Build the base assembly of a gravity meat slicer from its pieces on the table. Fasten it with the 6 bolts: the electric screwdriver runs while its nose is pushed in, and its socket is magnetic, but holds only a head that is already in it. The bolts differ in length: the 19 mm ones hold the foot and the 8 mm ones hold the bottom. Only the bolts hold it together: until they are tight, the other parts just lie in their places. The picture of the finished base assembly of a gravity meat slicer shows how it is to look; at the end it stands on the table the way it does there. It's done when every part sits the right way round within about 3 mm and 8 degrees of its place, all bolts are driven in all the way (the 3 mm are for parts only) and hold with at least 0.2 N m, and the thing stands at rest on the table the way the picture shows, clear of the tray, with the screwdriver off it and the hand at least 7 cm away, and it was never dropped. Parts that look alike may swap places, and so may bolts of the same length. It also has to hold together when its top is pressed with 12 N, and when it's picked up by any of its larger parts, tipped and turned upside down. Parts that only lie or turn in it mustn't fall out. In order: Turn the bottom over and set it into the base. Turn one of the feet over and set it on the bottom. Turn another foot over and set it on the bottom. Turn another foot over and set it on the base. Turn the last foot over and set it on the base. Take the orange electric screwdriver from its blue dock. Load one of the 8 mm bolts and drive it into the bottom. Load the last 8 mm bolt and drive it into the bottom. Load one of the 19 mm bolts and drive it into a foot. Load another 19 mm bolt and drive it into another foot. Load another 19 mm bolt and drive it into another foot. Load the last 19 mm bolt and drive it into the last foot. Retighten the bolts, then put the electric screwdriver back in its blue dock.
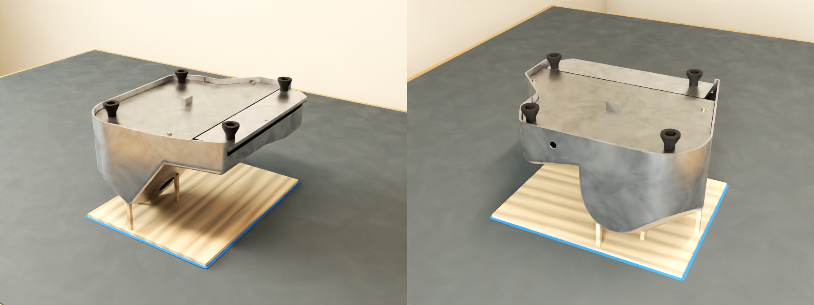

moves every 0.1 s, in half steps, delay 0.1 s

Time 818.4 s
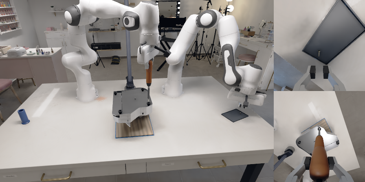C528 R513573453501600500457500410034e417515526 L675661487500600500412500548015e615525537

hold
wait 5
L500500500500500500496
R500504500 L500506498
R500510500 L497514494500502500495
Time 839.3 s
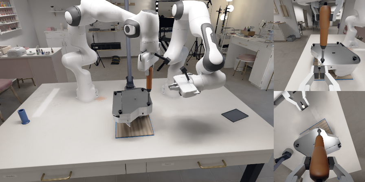C528 R514582453501600499457499410034e418516525 L540602450401511492492500600002e581512539

R500508500500500498500
hold
hold
hold
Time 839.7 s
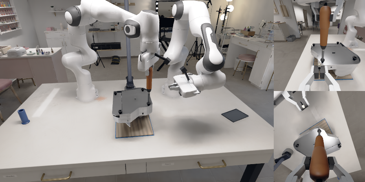C528 R514582453501600499457499410034e418516525 L540602450401511492492500600002e581512539

hold
hold
hold
R500508500
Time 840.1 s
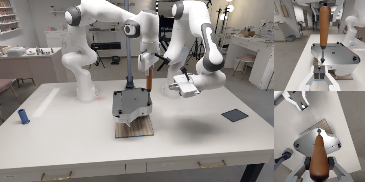C528 R514582453501600499457500410034e418516525 L540602450401511492492500600002e581512539

hold
hold
hold
hold
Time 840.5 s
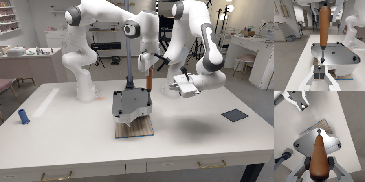C528 R513582453501600499457500410034e418516525 L540602450401511492492500600002e581512539

hold
hold
R502508500
hold
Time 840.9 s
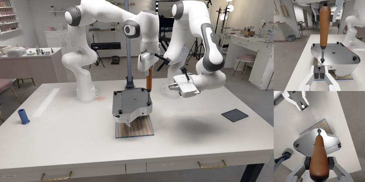C528 R513582453501600499457500410034e418516525 L540602450401511492492500600002e581512539

hold
hold
hold
R500508500
